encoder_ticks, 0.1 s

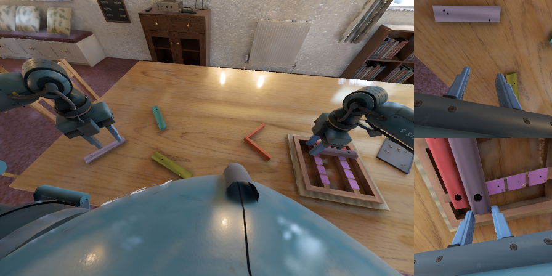R joints 58 60 -62 102 -105 92 128, 448 -319 61, 0 1 -100, -100 1 0, 31. L joints 91 93 -92 131 -90 90 -100, 301 369 132, 0 0 -100, 66 -75 0, 46. Torso joints 328. Base. Camera 102 13 488, 59 11 -80, 18 -98 0
2711,2733,1337,3208,859,3097,3507,31,3083,3107,1004,3542,1018,3069,909,46,328,0,0,2048

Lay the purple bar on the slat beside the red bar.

2700,2730,1332,3204,849,3082,3509,1,3083,3107,1004,3542,1018,3069,909,46,328,0,0,2048
